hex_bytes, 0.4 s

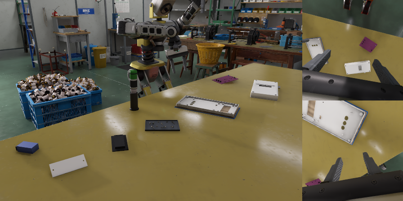R 156 321 1304, 21 98 -3, -96 20 -18, 53. L 352 24 1585, 0 100 0, 73 0 68, 110. Base. Camera 490, 0 36 93, 100 0 0

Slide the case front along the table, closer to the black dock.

A6A887B516657D9D7BC4A800800800800800800000800800800
